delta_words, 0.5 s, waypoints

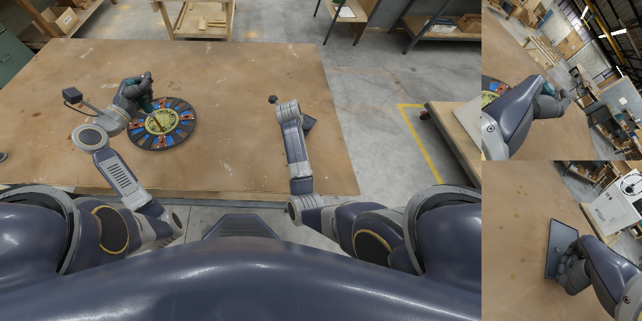R 236 592 433, 0 100 0, 83 0 56, 0, tips 18 40 105, 19 53 106, 7 44 66, -10 42 59, -21 40 53. L -248 329 424, 86 3 51, 51 0 -86, 0, tips 35 -65 102, 21 -40 66, 5 -39 66, -10 -34 62, -22 -32 59. Base. Head 0 64. Camera 1350, 0 90 44, 100 0 0

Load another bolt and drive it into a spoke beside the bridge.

R left 1 up 13 away 1 tipaway 0t500502500i500498499m500500503r500499503l500499503 L right 0 tipaway 0t500499500i500493490m500494489r499489493l499490490 B500500500 E499500
